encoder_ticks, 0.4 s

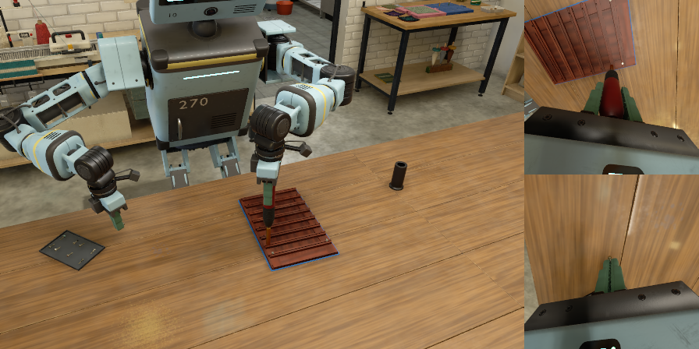R joints 49 72 -36 126 -107 85 -68, 370 -346 810, 0 11 -99, 92 39 4, 2. L joints 119 11 -89 75 -89 92 -56, 559 28 946, -1 0 -100, 87 -50 -1, 30. Torso joints 399. Base. Camera 1350 -306 1604, -76 30 -57, 36 93 1
2604,2870,1644,3481,835,3018,1270,2,3403,2178,1041,2900,1039,3099,1407,30,399,0,0,2048

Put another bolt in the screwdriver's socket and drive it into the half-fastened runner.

2687,2669,1591,3481,764,3117,1457,0,3398,2179,1038,2902,1035,3092,1407,0,399,0,0,2048
